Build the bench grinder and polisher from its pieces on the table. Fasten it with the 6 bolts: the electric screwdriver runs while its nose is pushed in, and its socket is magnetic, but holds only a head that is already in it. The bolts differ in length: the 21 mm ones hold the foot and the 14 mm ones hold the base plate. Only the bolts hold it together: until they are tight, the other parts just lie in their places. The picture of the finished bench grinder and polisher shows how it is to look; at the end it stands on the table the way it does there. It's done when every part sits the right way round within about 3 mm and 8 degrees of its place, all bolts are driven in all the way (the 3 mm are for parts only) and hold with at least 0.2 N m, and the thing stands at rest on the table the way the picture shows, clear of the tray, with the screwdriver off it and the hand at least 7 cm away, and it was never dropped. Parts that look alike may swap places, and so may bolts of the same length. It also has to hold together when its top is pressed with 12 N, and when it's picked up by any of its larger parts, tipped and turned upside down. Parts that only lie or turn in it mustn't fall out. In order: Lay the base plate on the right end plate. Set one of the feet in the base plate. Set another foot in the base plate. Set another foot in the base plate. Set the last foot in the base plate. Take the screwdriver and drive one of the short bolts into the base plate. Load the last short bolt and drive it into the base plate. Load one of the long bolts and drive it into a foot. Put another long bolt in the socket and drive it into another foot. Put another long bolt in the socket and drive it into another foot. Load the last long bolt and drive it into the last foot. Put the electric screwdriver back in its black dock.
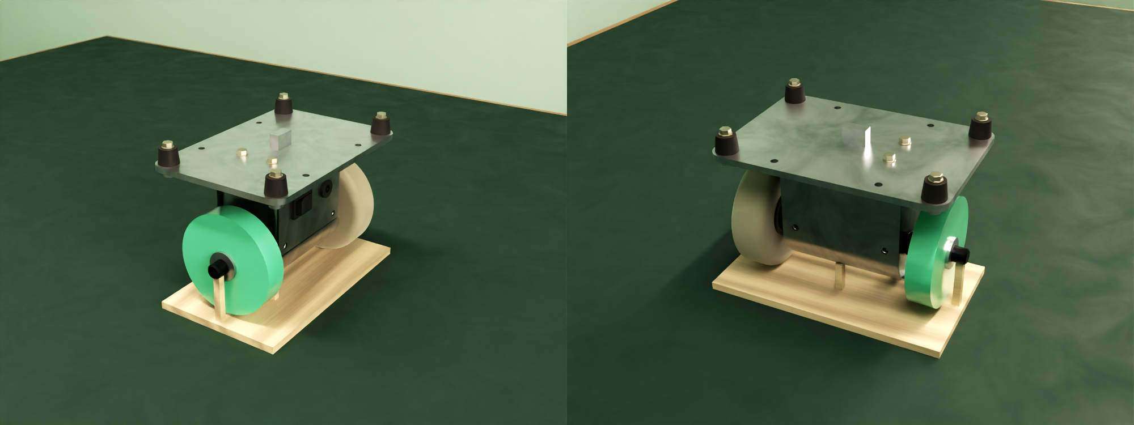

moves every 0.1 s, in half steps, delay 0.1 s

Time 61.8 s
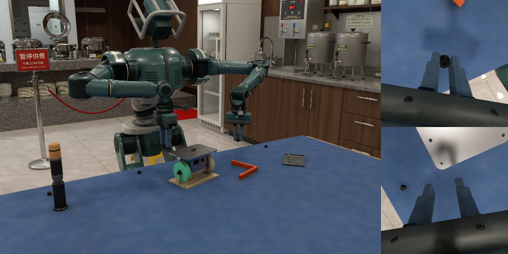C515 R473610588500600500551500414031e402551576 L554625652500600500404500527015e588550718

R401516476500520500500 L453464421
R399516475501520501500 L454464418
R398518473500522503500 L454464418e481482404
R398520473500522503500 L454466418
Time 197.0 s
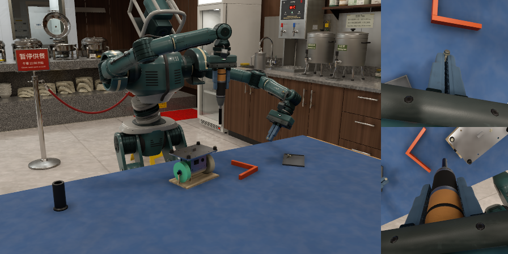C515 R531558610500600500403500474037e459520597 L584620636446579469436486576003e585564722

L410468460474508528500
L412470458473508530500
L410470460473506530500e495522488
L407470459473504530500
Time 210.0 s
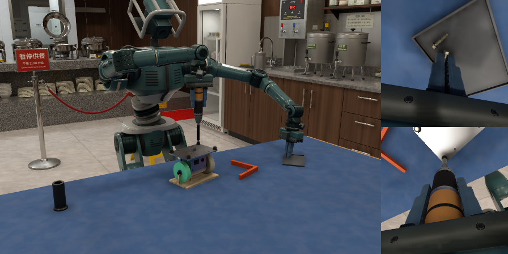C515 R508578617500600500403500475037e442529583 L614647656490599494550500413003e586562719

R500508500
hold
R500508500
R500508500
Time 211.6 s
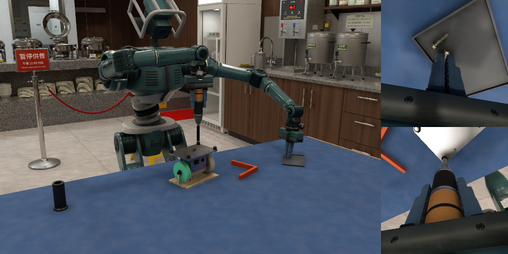C515 R508579617500600500403500475037e442529583 L614647656490599494550500413003e586562719

hold
hold
R500508500
hold
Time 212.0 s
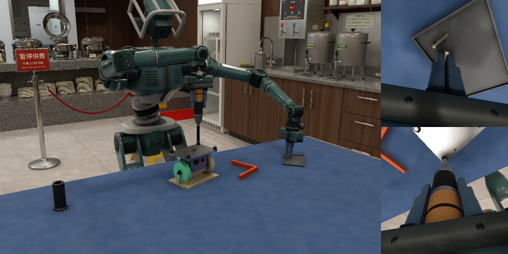C515 R508579617500600500403499475037e442529583 L614647656490599494550500413003e586562719

R500510500
hold
hold
hold
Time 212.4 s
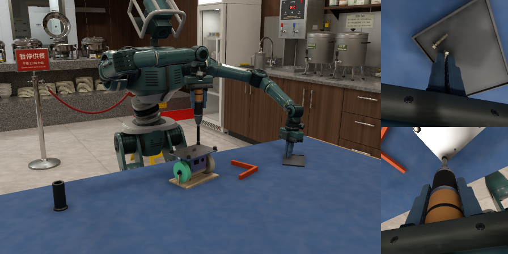C515 R508580617500600500403499475037e442530583 L614647656490599494550500413003e586562719

hold
R500510500
hold
hold
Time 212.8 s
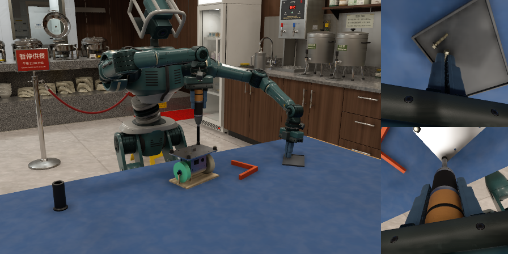C515 R508580617500600500403499475037e442530583 L614647656490599494550500413003e586562719

hold
R500510500
hold
hold
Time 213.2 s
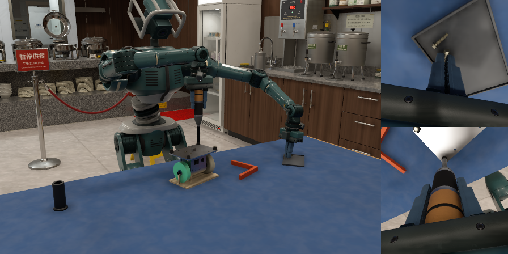C515 R508580617500600500403499475037e442530583 L614647656490599494550500413003e586562719

hold
R500510500
hold
hold
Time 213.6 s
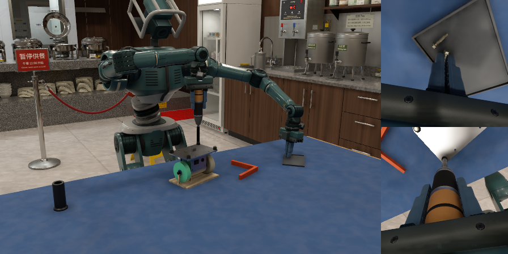C515 R508580617500600500403500474036e442530583 L614647656490599494550500413003e586562719

hold
R500510500
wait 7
Re500518497
Le501494499
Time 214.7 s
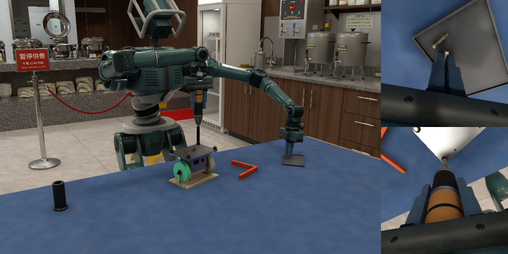C515 R508580617500600500403500475036e442530583 L614647656490599494550500413003e586562719

L503498500
hold
L503500500
hold
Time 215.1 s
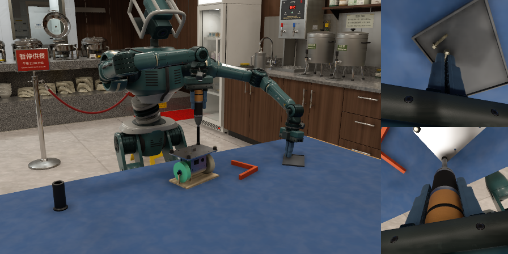C515 R508580617500600500403500475036e442531583 L615647656490599494550500413003e587561719

L503502497
L501502499500500500514
L500502500500500500507
hold
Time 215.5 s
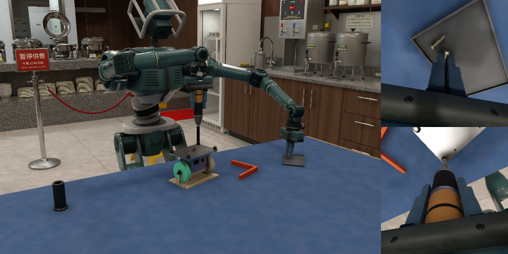C515 R508580617500600500403500475036e442531583 L615647656490599494550500413007e587562719

hold
L501502499501500499500
L501502499502500496500
L500504500503502495500
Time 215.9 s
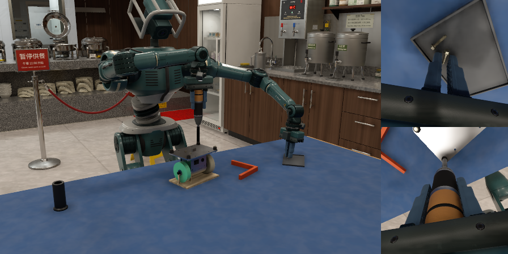C515 R508580617500600500403500475036e442531583 L615647656491599495550500413010e587562719

L501504501505502490500
L500504500506502489500
L500504500505502490500
L500504500503502495500
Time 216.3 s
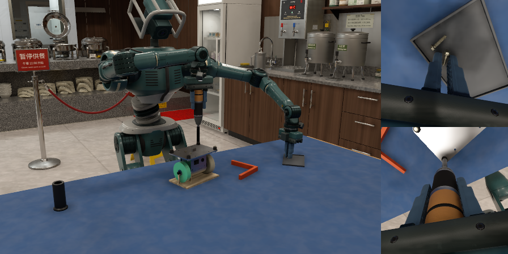C515 R508580617500600500403500475036e442531583 L615648656498600499548500413010e587561718

L500502500
hold
L500502500500500500497
hold
hold
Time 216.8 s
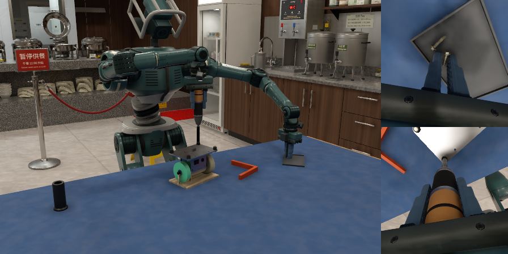C515 R508580617500600500403500475036e442531583 L615648656500600500548500412010e587561718

L501502499500500500497
hold
hold
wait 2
L500502500500500500504
